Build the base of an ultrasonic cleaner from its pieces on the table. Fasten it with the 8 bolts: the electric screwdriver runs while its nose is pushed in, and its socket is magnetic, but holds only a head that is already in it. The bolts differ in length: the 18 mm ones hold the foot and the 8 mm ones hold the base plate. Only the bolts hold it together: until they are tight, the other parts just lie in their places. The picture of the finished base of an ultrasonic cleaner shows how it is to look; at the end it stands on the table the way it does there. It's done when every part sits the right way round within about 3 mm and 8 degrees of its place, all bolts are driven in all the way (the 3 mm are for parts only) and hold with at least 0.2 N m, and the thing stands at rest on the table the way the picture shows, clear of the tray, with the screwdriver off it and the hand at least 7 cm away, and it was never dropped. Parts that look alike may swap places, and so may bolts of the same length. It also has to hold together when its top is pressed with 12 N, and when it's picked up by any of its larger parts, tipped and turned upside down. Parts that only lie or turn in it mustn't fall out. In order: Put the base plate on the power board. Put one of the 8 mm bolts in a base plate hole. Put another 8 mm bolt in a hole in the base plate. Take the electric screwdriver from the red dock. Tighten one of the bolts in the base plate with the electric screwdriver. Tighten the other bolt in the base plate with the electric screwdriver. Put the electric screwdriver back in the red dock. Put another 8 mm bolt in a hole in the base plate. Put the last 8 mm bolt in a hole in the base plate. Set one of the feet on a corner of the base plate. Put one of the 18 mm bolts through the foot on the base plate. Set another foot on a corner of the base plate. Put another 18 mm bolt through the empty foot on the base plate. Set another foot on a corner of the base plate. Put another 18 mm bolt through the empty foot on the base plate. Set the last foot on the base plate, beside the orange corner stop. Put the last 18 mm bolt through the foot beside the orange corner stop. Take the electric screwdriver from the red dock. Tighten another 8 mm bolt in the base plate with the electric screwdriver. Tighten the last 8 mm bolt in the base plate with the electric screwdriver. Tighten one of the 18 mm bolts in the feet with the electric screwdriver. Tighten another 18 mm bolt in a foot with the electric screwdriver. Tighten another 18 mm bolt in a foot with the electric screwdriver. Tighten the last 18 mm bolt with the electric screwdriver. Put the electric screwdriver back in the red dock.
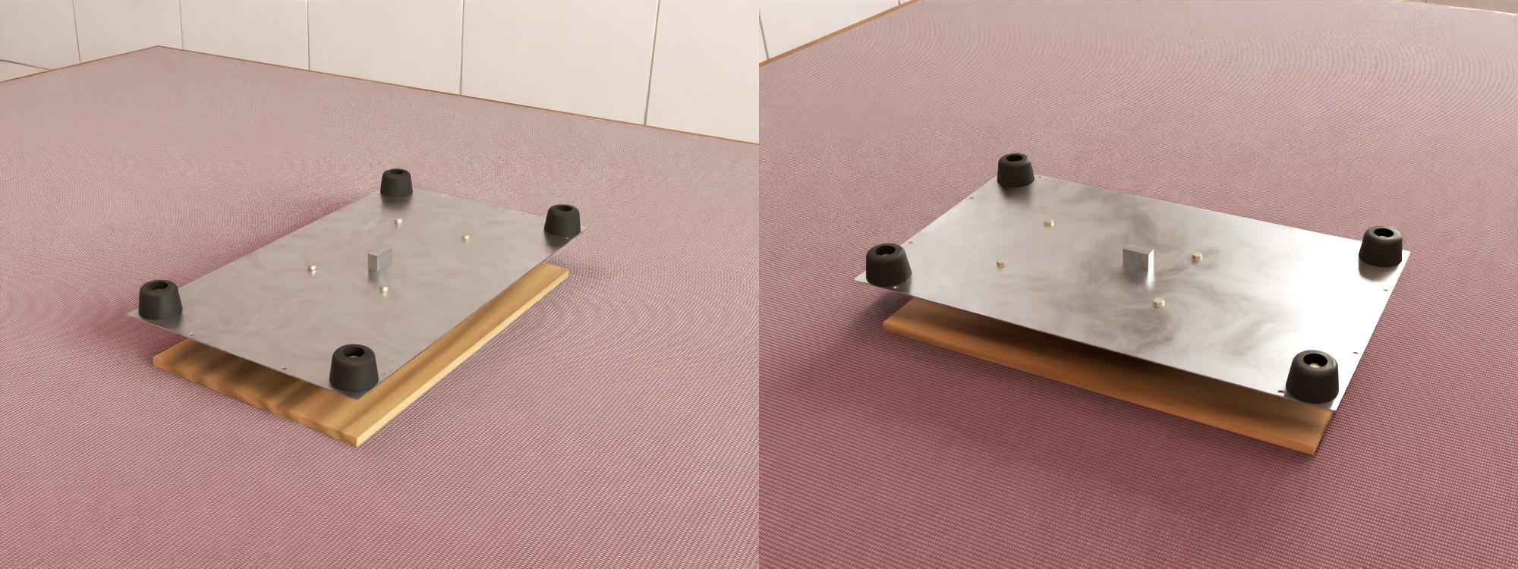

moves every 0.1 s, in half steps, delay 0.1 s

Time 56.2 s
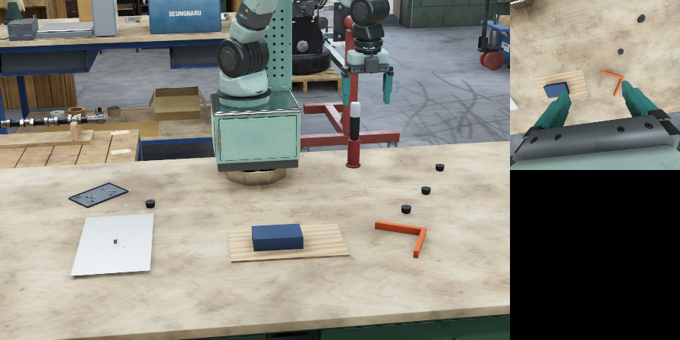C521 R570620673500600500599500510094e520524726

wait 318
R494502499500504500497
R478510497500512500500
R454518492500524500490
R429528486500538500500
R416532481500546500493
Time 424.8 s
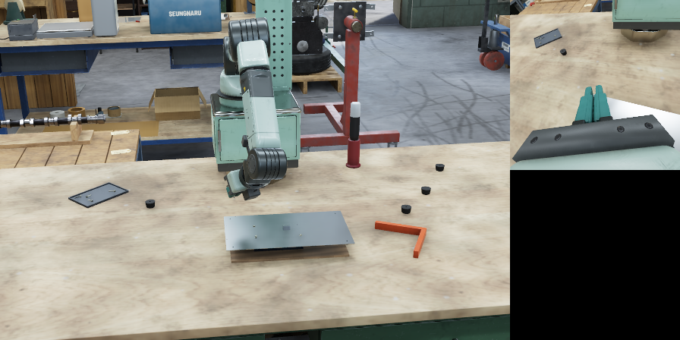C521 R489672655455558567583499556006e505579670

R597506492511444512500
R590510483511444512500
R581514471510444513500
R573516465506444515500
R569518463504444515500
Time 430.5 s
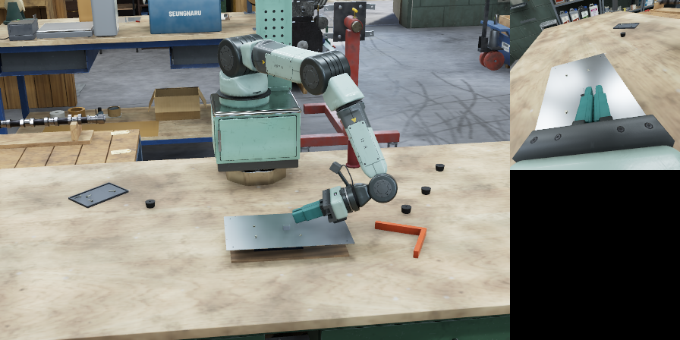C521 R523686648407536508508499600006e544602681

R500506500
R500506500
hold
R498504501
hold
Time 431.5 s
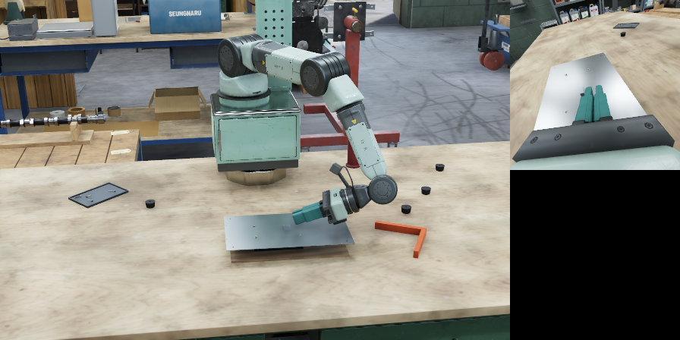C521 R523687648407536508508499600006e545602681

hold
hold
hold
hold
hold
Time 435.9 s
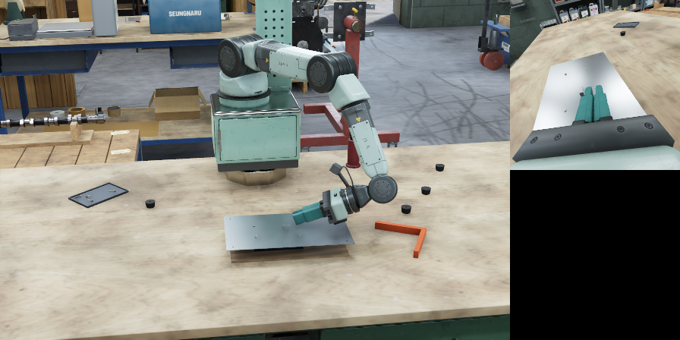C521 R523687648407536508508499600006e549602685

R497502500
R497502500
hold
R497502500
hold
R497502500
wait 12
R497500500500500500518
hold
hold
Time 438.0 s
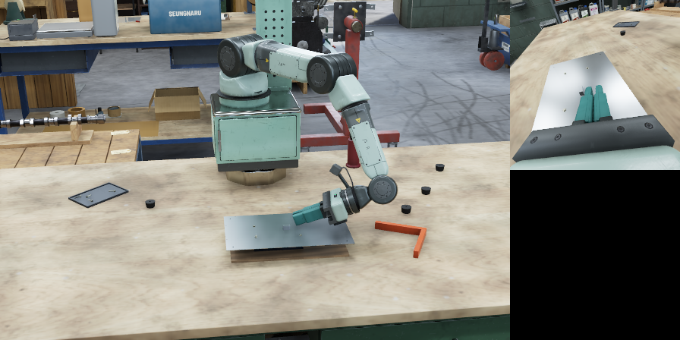C521 R523688648407537508508499600006e549602685

hold
hold
hold
hold
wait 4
Re512502509
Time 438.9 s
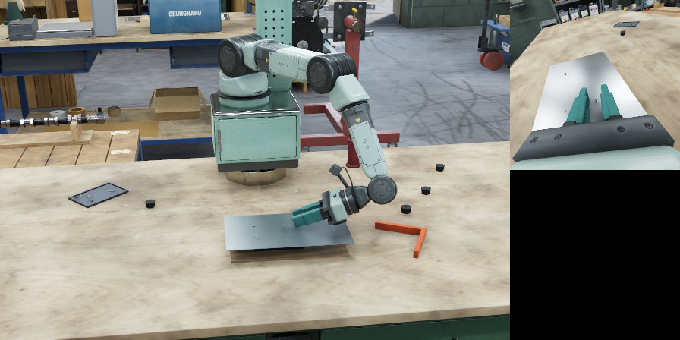C521 R523688648407536508508499600024e549602685

hold
hold
hold
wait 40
R501484502
R502466503499498498507
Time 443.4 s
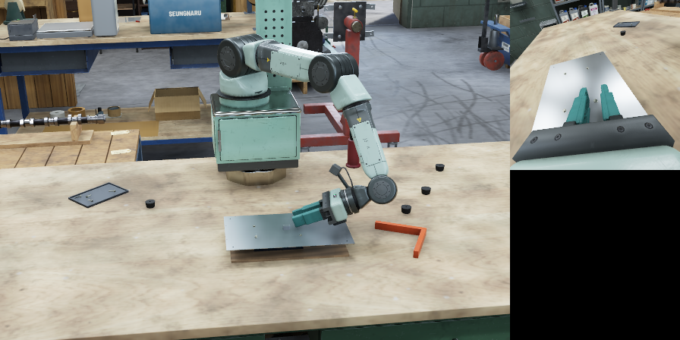C521 R523687648407536508508499600024e550603686

R525454514500492487500
R558450527501484474515
R581460534501478464500
R595474539503474460508
R593490540504472459500
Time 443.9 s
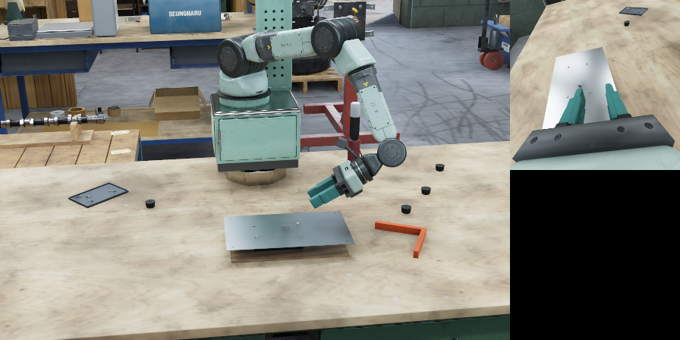C521 R539676655419558494491499600047e553577694

R594496542507472457507
R593500540509472458500
R594504542511472459500
R599510545513472458500
R595516543517474460500
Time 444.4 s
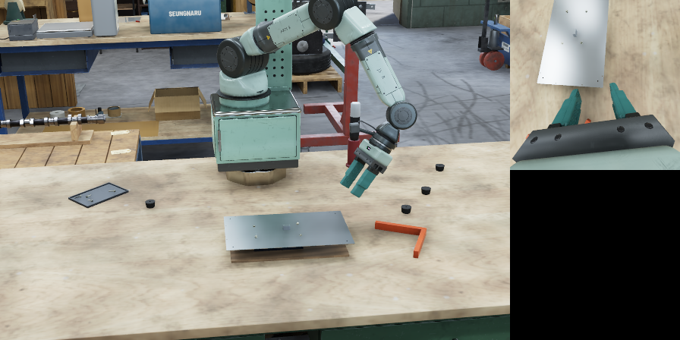C521 R565676666451585482464500593054e550562702

R600520542520474460500
R601524541520472460500
R599530545519472463500
R595534546522474466500
R583538540521478472500
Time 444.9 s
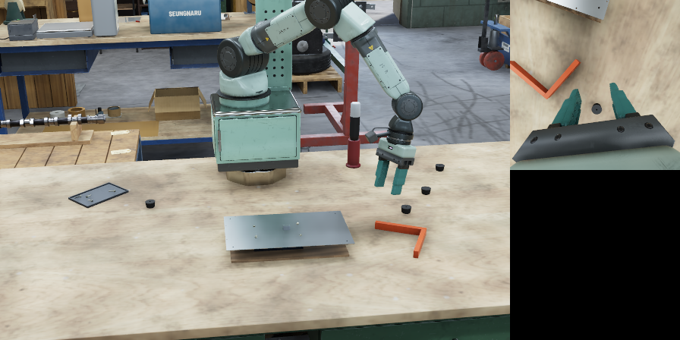C521 R592683679488599491441500581054e548564698

R566542531518482477500
R540542517512490486500
R514536505
R500522500
hold
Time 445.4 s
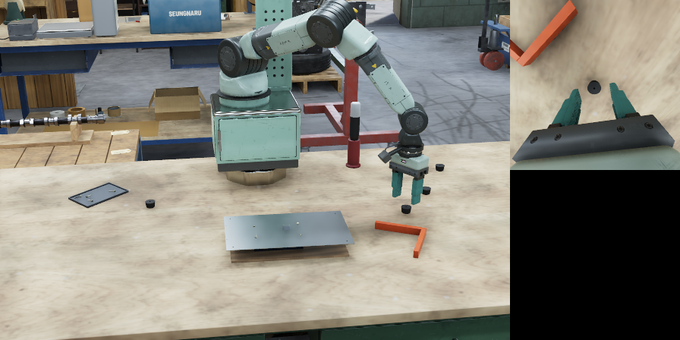C521 R602693683499600500435499576054e549573693

R499500498499500498500
hold
hold
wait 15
R499506498
R500512497500500500496
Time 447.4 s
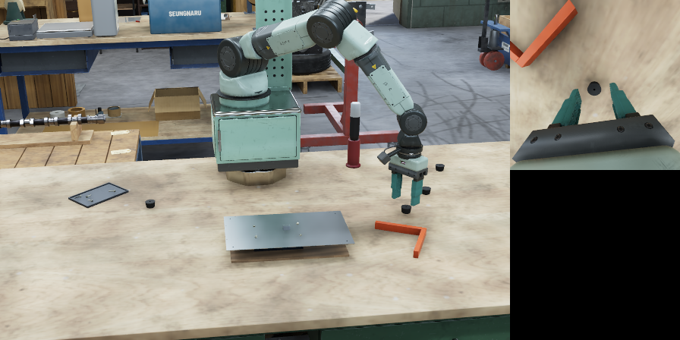C521 R601693683500600499435500576054e549572694

R500518497
R500524497
R499524498500500500496
R500520500
R500514500500500500496
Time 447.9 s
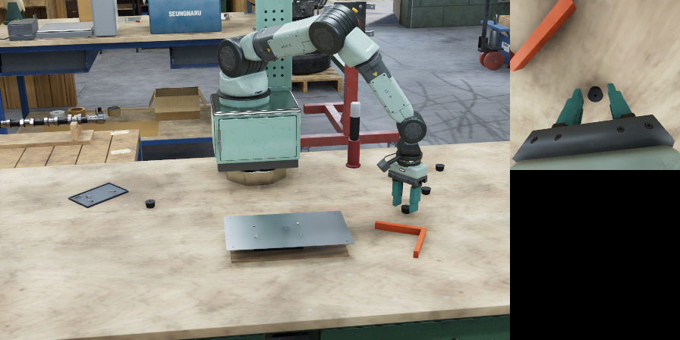C521 R601698682500600499435500576046e551576693

R500510500
R500504500500500500496
hold
R499500498500500500496
hold
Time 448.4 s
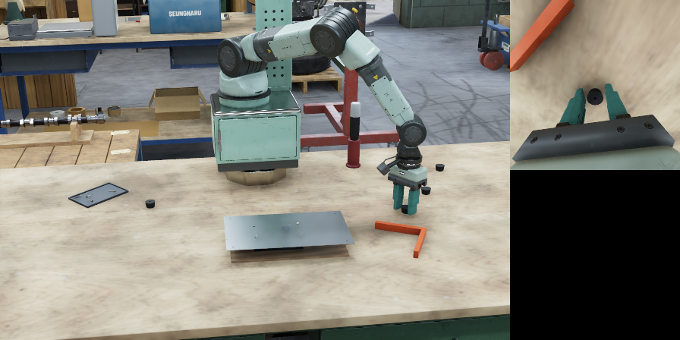C521 R601700682499600499435500576034e551578693

R500500500500500500496
hold
R500500500500500500496
hold
R500500500500500500496
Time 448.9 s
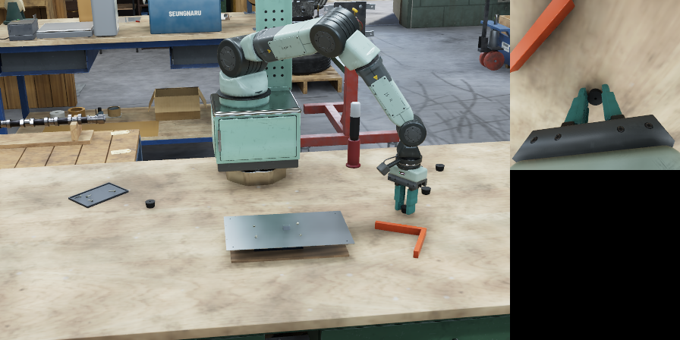C521 R601700682499600499435500576027e551578693

hold
R500500500500500500496
hold
hold
hold
hold
hold
Re506496508
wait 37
R500492500
R500472503
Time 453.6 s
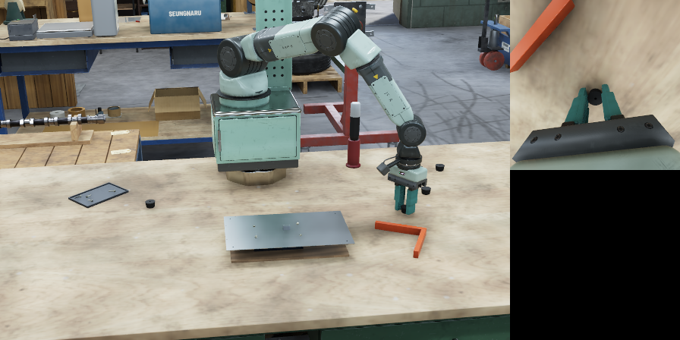C521 R601700682499600499435500576027e552578694

R490452500496500505500
R470434490486498518500
R450426480474498529500
R433432471465496539500
R422444463461496545500
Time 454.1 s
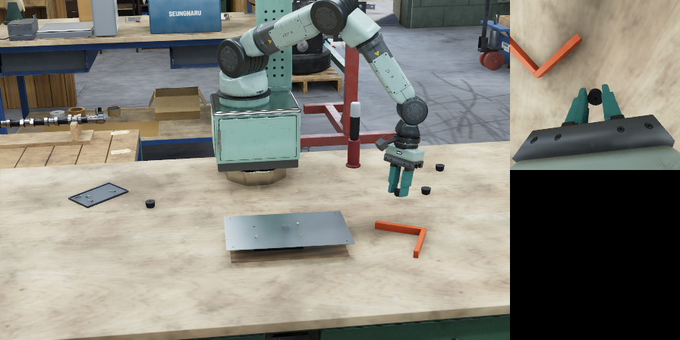C521 R591683679481596482433500574027e554563704

R420458460459498546500
R420468460459498546500
R419478463459496546500
R418488464457496545500
R419496466457496545500
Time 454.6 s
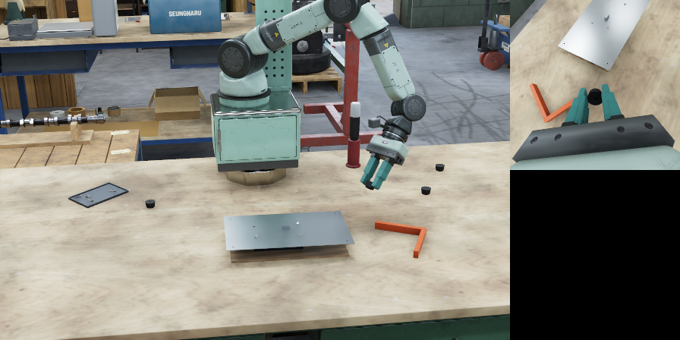C521 R571675669449572453431499573027e561563716

R422502466458496544500
R421510465457496543500
R425520467459496541500
R442534473465496534500
R463540481477496522500
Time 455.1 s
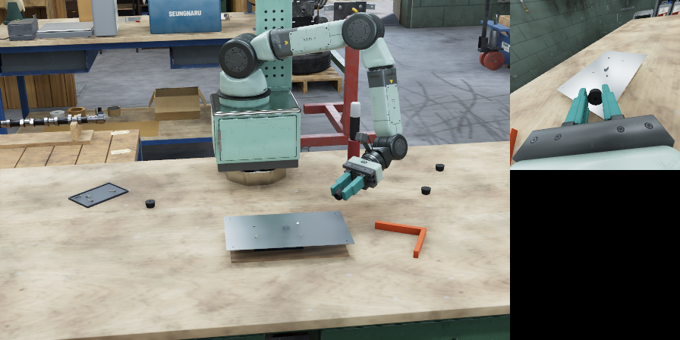C521 R551678660431525432429500571027e575584724

R483536490488498511500
R496526498
hold
hold
hold
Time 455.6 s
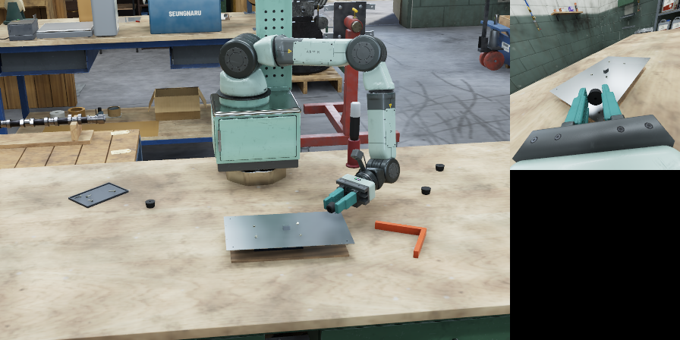C521 R547685658431514429428500570027e578600725

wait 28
R500504500
R500510500
R500512500
R500510500
R500506500
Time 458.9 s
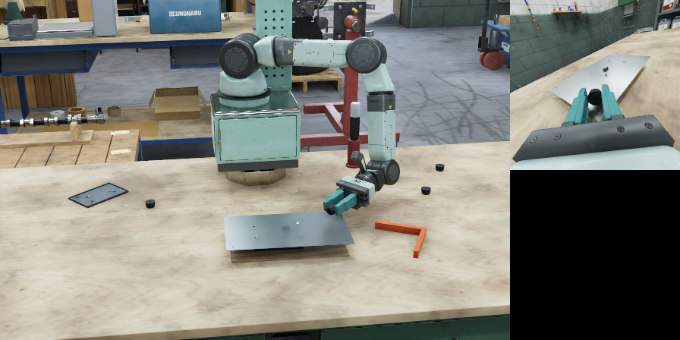C521 R547687658431514429428500570027e578602725

R500504500500500500515
R500502500500500500511
hold
hold
hold
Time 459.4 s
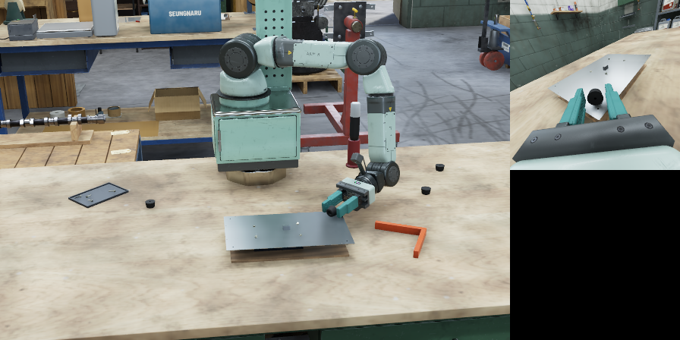C521 R547687658431514429428500570038e578602724

hold
hold
hold
hold
hold
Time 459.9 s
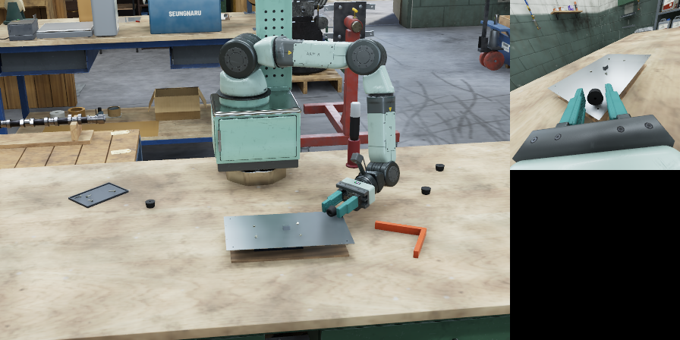C521 R547687658431514429428500570038e578602724

hold
R500498500502500499500
R500498500508500494500
R499496498515500486500
R498494497525500476500
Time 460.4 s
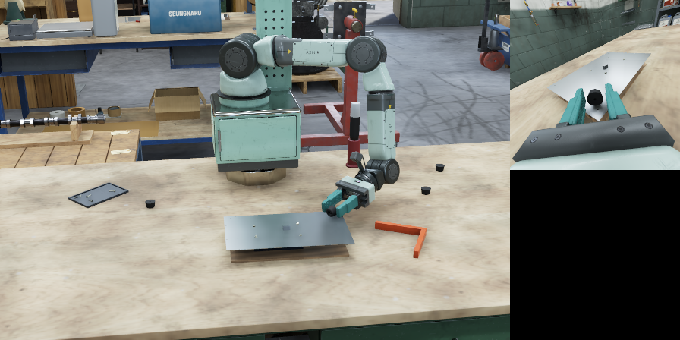C521 R547687658431519430428499570038e577600724

R497494500533500467500
R497494500538500464500
R497498500539500463500
R497500500539500463500
R499498498541500461500
